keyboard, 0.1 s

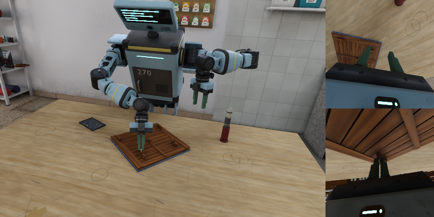R -79 593 846, 5 82 -57, 100 1 9, 6. L 201 402 965, 0 100 -1, 58 0 -82, 50. Base. Camera 646, 2 41 91, 100 -4 0

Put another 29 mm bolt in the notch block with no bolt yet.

R> s1 x6
